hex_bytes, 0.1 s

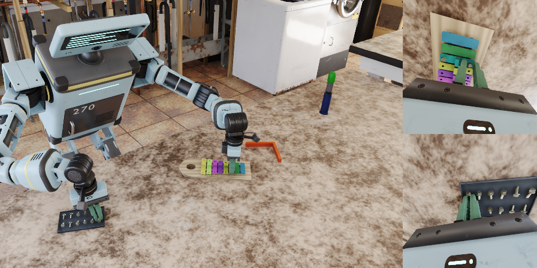R -321 898 917, 15 99 5, -94 16 -31, 4. L 143 878 1172, 0 100 0, -5 0 -100, 16. Base. Camera 915, 1 53 85, 100 -3 0

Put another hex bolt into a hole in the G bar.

8017F37D4800800800FFF8007FF7DB800800800DA7800800800
